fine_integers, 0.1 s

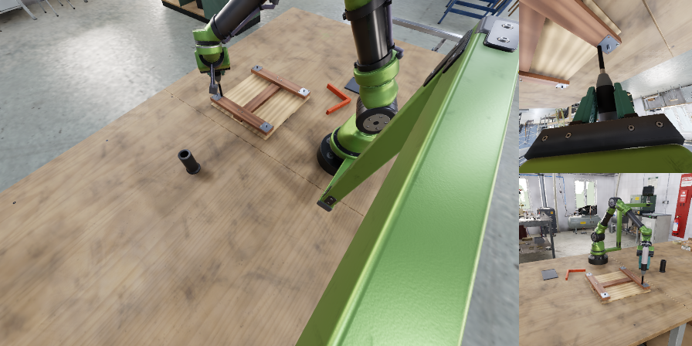R 521 55 146, 52 -43 -74, 63 77 0, 32. Camera 19 449 527, 29 -37 -88, -79 -61 0
52100,5523,14642,8141,22814,-3211,3229

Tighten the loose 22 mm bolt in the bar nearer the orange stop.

52154,5288,14855,8213,22959,-3107,2237
